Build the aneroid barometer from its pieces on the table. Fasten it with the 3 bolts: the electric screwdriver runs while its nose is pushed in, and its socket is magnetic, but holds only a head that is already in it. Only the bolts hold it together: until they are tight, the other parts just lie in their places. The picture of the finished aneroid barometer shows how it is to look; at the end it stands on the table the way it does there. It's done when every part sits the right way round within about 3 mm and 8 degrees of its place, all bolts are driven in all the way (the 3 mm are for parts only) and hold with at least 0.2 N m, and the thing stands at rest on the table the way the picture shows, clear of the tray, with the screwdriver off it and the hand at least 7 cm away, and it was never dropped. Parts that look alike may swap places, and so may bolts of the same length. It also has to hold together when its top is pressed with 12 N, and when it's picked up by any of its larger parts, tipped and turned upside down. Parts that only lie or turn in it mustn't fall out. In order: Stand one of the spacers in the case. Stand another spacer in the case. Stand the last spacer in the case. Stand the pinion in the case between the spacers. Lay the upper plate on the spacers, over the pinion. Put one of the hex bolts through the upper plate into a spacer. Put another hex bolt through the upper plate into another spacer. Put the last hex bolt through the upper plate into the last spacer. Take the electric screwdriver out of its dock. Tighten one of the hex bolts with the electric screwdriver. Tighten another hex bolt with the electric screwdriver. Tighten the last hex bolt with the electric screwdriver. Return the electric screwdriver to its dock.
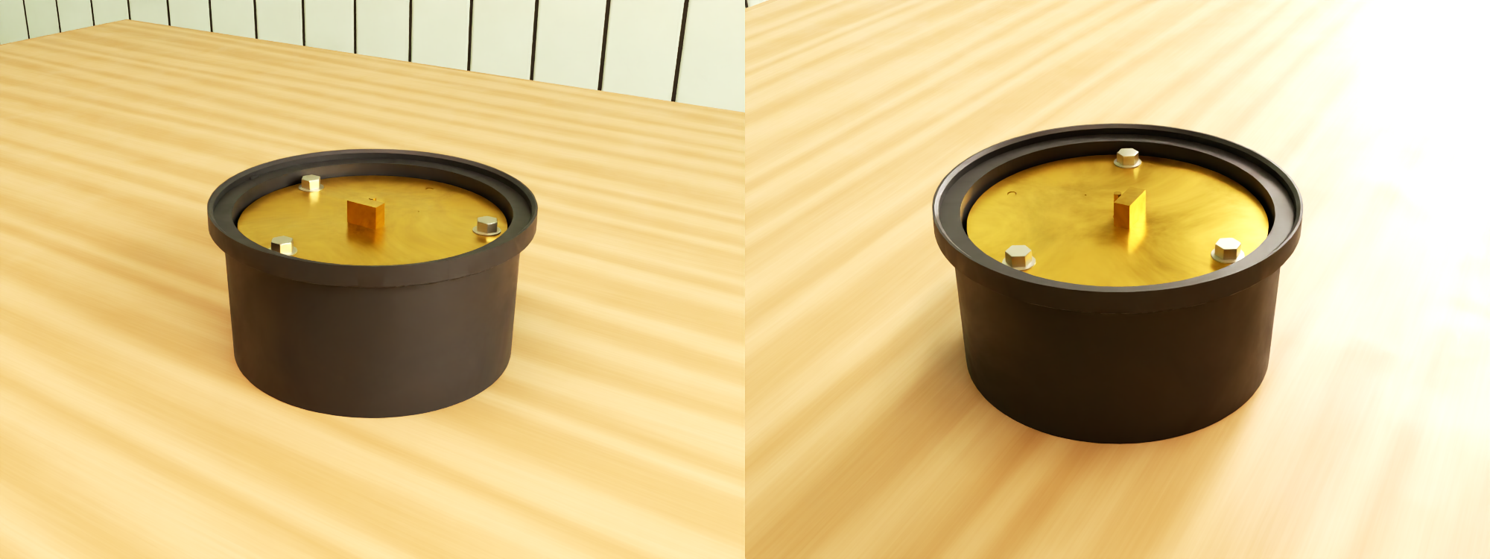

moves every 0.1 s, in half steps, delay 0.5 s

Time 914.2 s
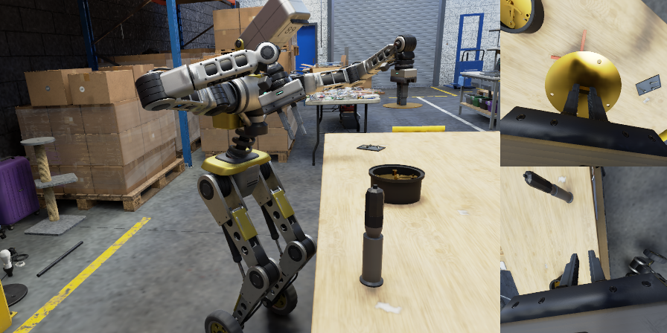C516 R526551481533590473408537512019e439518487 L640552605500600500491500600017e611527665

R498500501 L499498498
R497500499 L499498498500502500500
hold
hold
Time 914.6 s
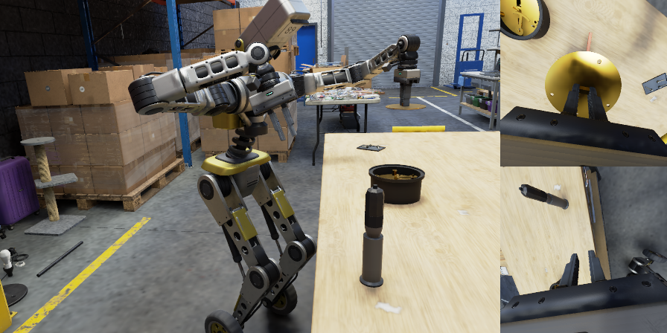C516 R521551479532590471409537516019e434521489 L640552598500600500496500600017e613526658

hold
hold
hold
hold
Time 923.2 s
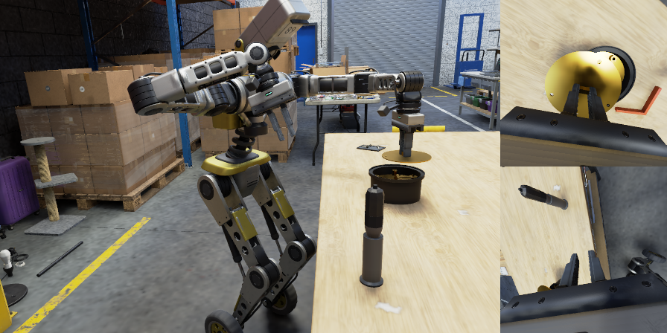C516 R520551479531591471408537516019e434521489 L612581524500600501494499600017e603531595

hold
hold
hold
hold
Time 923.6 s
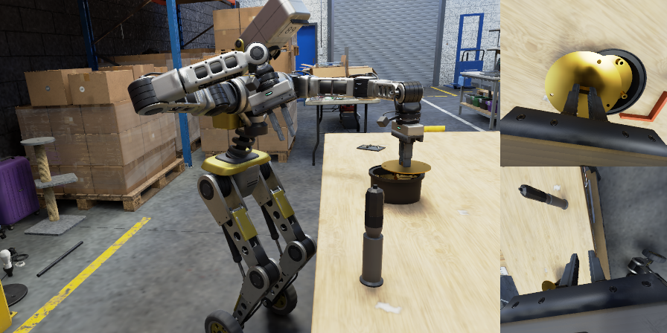C516 R520551480532590471408537516019e434521489 L612587523500600500495500600017e603534594

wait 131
L499500509
L499502520
L498508535
L497512548
L496518553
L497522550
L496522536501502502500e516506537
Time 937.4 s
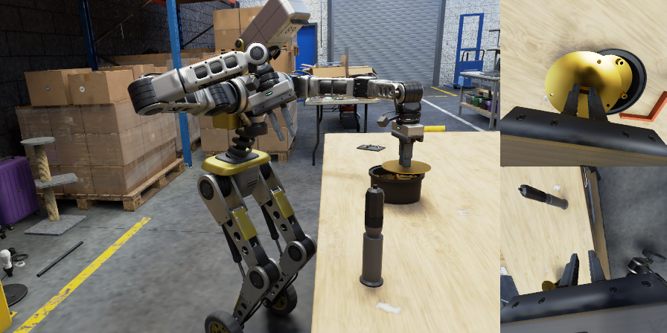C516 R520551479532591471408537516019e434521489 L612587523500600500495500600017e603534595

L498518522
L499508509500500500500
hold
hold
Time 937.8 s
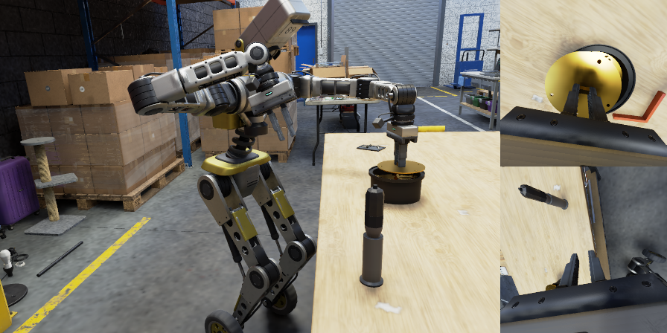C516 R520551480532590471408537516019e434521489 L612590532501600500495500600017e609536604

hold
hold
hold
hold
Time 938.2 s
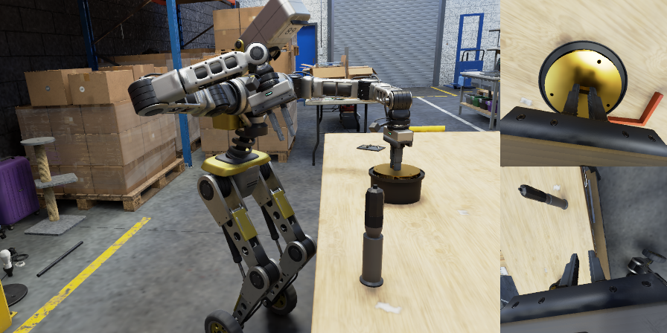C516 R520551479531591472408537516019e434521489 L611594538500600500495500600017e611537610

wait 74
L498500501
L497502499
hold
hold
hold
hold
hold
hold
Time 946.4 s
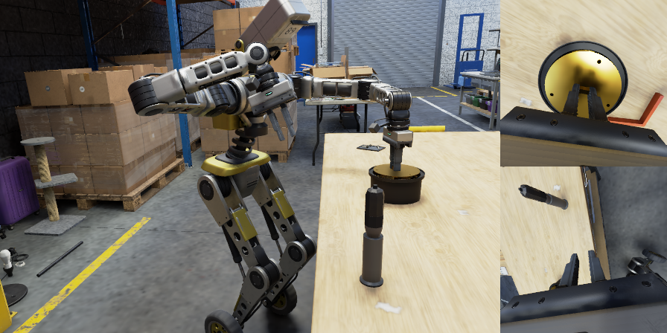C516 R520551479532590471408537516019e434521489 L611594538500600500495500600017e611537610

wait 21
R500504500 L500502500
R500508500 L500506500
R498514501 L500512500e501516502
R498516501 L500514500
R500516500 L500514500
R502510499 L500508500e501512502
R500510500
L499502503500500500500
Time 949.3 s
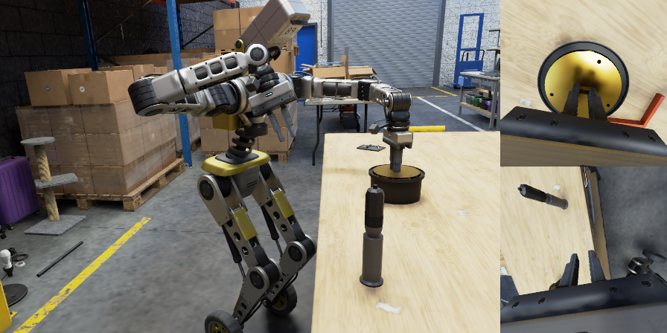C516 R520552479532590471408537516019e434521489 L611595537500600500495500600017e611538610

hold
L500500500
hold
hold
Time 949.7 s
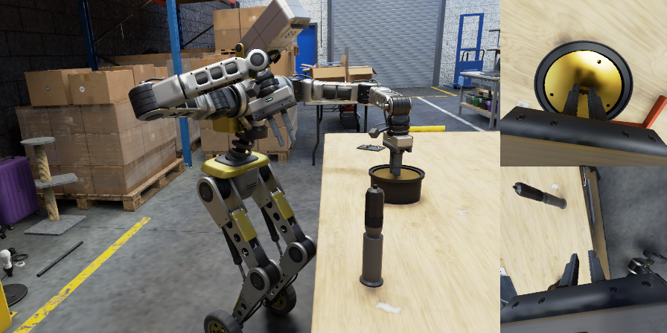C516 R520555480532590471408537516019e434525489 L611598537500600500495500600017e611541610

hold
hold
hold
hold
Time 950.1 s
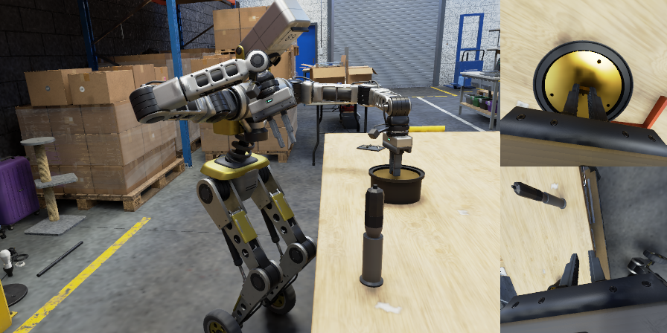C516 R520555479532590471408537516019e434526489 L611599538500600500495500600017e611542610

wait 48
L500502500500500500514
L500502500500500500507
hold
hold
L500496500
L500486500
L500470500
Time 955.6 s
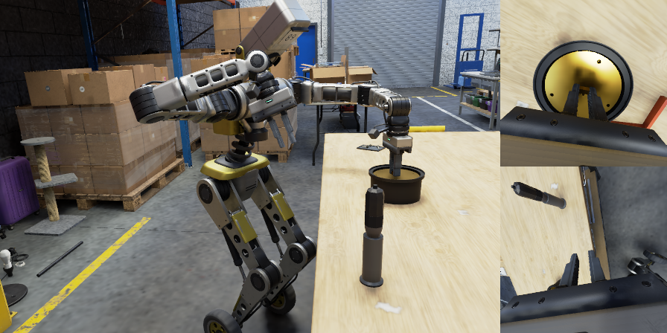C516 R520555479532590471408537516019e434526489 L611599538500600500495500600019e611542610

L500456500
L500448500
L500456500
L500472500
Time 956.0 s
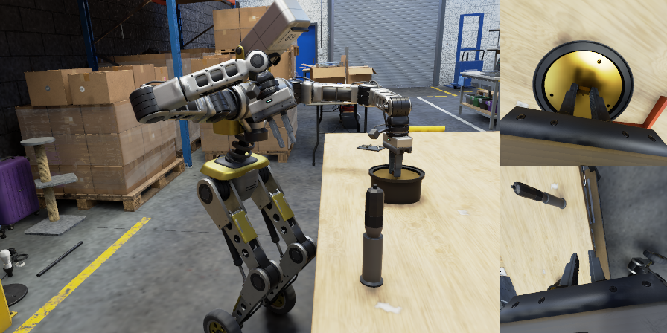C516 R520555479532590471408537516019e434526489 L611599538500600500495500600024e611542610

L500486500
L500496500
hold
hold
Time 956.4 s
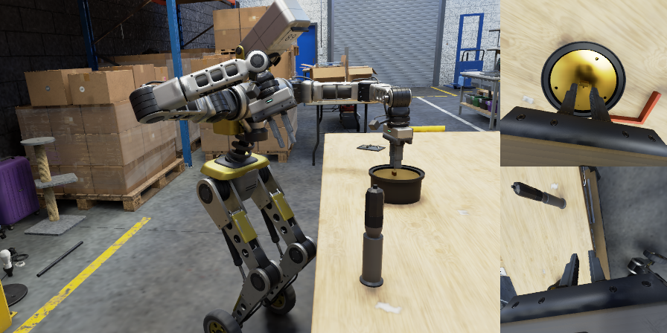C516 R520555479532590471408537516019e434526489 L611590538500600500495500600024e611538610

hold
hold
hold
hold
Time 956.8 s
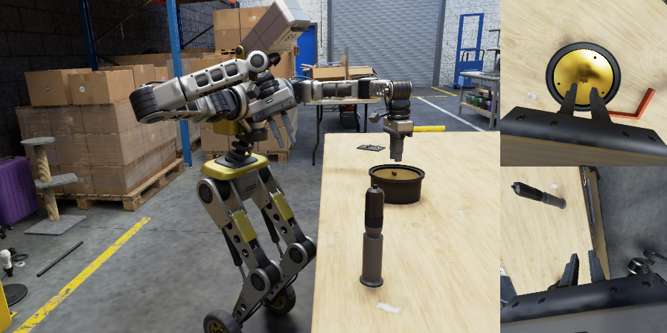C516 R520555479532590471408537516019e434526489 L611586538500600500495500600024e611536610

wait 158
L500492500
L503478501500498500503
L518472515499492498500
L540476534500484494495
L560490552501476491500
L572502563503470490500
L579508569503468490500
L580510573503468490500
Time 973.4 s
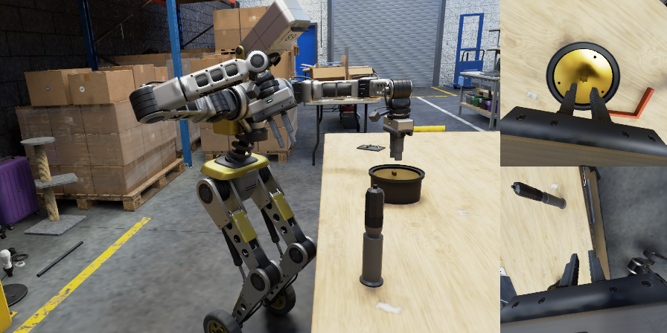C516 R520555479532590471408537516019e434526489 L611585538500600500494500600027e611535610

L579510575504466488500
L575512577506466487497
L570512581507464489507
L565512585507464489500
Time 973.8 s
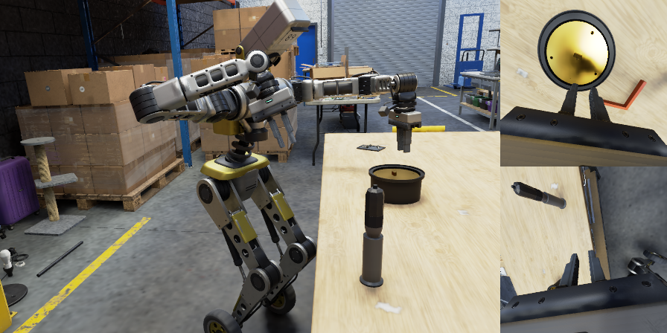C516 R520555479532590471408537516019e434526489 L622582548506600501478500598022e614534619

L562512588507462489500
L557512590509462490500
L552512594511462490500
L546514596512460491503
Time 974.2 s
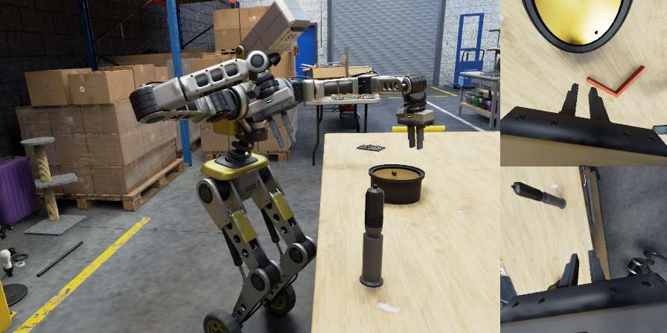C516 R520555479532590471408537516019e434526489 L639584563513599506455500589019e616534630

L541514598512460491500e496498540
L537514599512460491494
L531514600512460493500
L523514602513460495500
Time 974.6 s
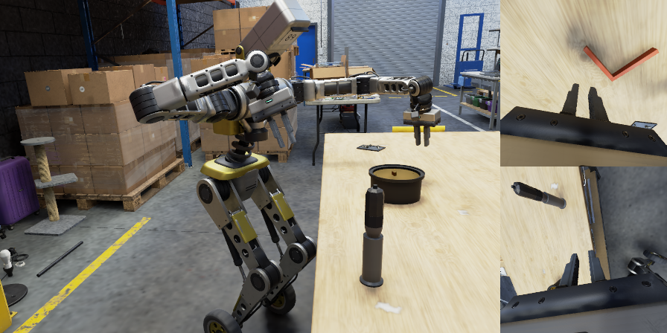C516 R520555479532590471408537516019e434526489 L652587582517597515432500574019e616535641

L515512603513460495500
L510512607513460495500
L505514607514460497500
L498512605514460497497
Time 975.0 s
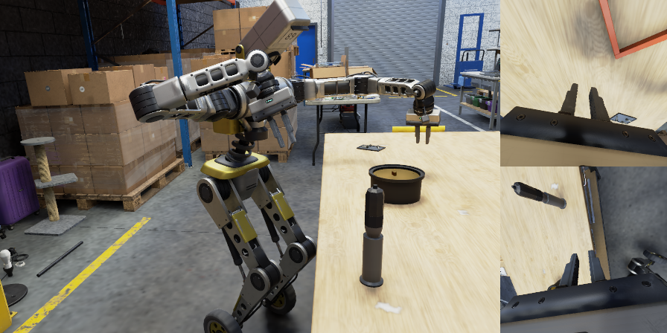C516 R520555479532590471409537516019e434525489 L661589603517594529414500551016e615536649

L490510606515460499507
L483512604513462500500
L479512604513462501500
L476512603513464501500
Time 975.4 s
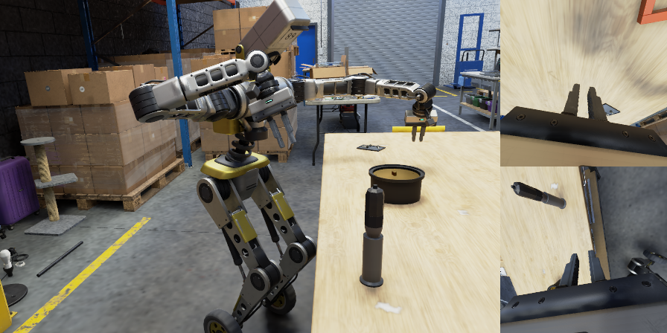C516 R520555479532590471408537516019e434526489 L665592625510591541403500523016e613537658

L470512603512464504500
L465510601512464504497
L461510597512466504507
L459510596510468505500
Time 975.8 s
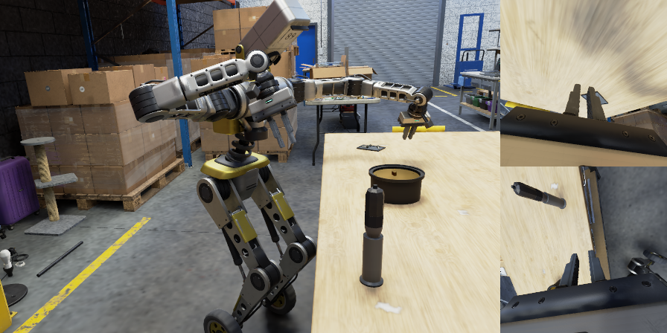C516 R520555479532590471408537516019e434526489 L663595648497586551400500494013e610538666

L455512598510468505500
L454512596510468505500
L458522584508474504500
L465536566505482502500
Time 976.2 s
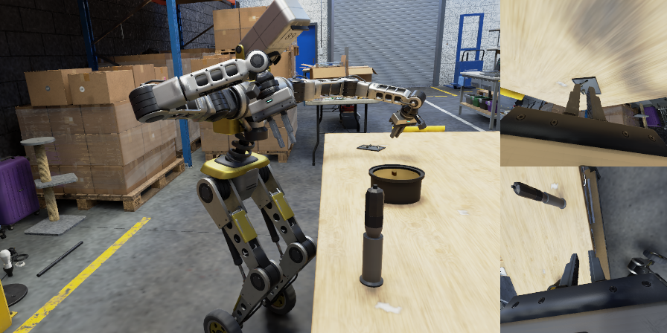C516 R520555479532590471408537516019e434525489 L657597670480581556406500467010e606539674

L474540544503490503500
L484532525
L493520511
hold
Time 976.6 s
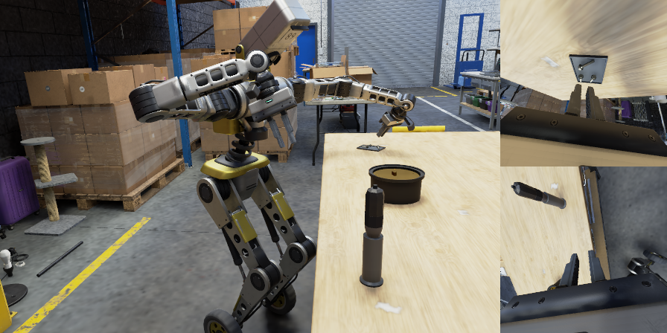C516 R520555479532590471408537516019e434525489 L647600690464576555416500446010e601539682

hold
hold
hold
hold
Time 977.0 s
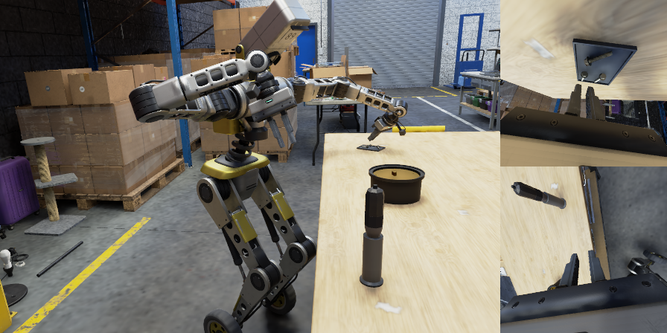C516 R520555479532590471408537516019e434525489 L642607701458573554421500438010e599540685

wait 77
L500502500
L499506503
L500512506
L501512508
L501508504
hold
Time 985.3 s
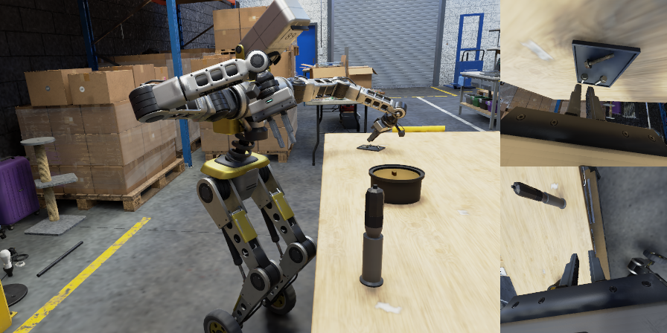C516 R520555479532590471408537516019e434525489 L641608701458573554421500438010e599540685

hold
hold
hold
hold
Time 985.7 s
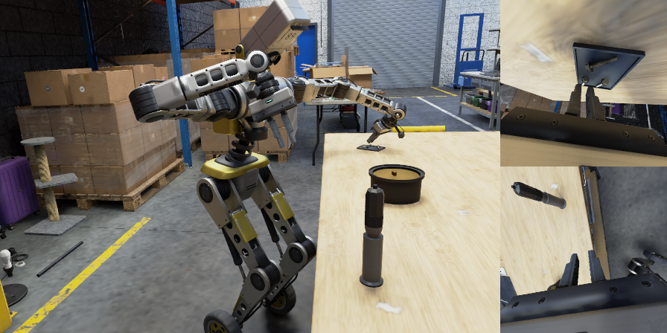C516 R520555479532590471408537516019e434525489 L641610702458573554421500438010e599541684

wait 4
L496506506
L492516512
L487522516
L490516512
hold
hold
hold
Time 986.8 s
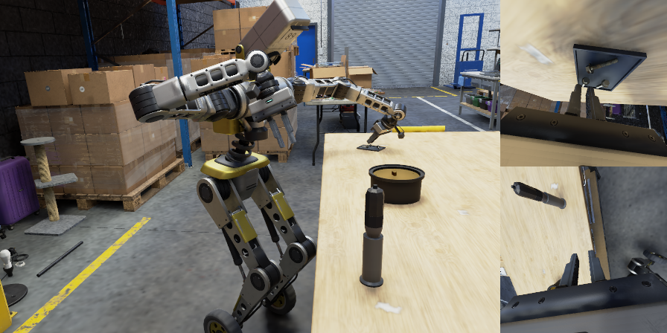C516 R520555479532590471408537516019e434525489 L641611703458573554421500438010e599541684

hold
hold
hold
L499502503500502500497
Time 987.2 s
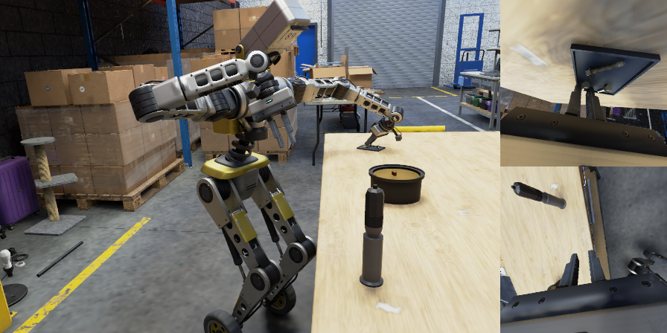C516 R520556479532590471408537516019e434525489 L640614705458574554421500438010e599541685

hold
L498502501500500500497
L498502501
hold
L498502501499500503506
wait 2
L498502501500500500506
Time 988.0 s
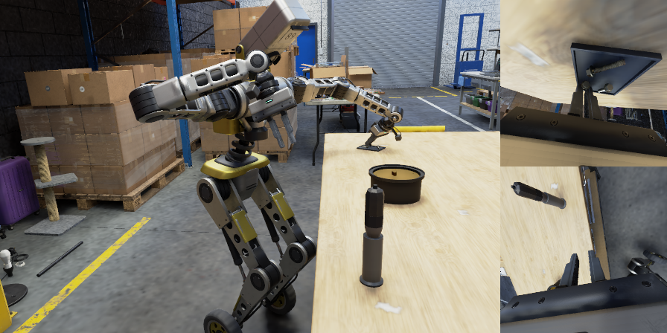C516 R520555479532590471408537516019e434525489 L640614705459574554421501439005e598541685

hold
hold
hold
hold
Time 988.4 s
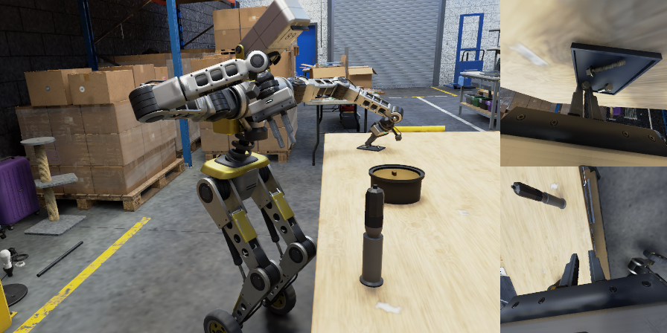C516 R520555479532590471408537516019e434525489 L640614705459574554421500439005e599541685

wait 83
L500498500
L498484501
L500464494
L502444478497502497500
L507438457492506495500
L514452429486508490500
L518472406483510489500
R500500500 L520484392481512488500
